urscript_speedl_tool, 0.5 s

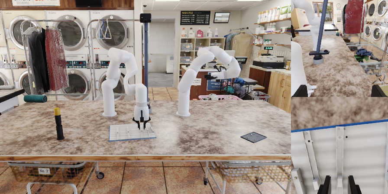R -28 567 1279, 0 100 0, -100 0 -4, 26. L 581 326 1850, -98 16 13, 13 0 99, 89. Camera 627, 0 27 96, 100 0 0

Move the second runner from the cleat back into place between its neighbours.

speedl(in_tool([0.001, -0.001, 0.044, 0.00, 0.00, 0.00]), a=5) # right
rq_move(180) # right
speedl(in_tool([0.000, 0.000, 0.000, 0.00, 0.00, 0.00]), a=5) # left
rq_move(0) # left
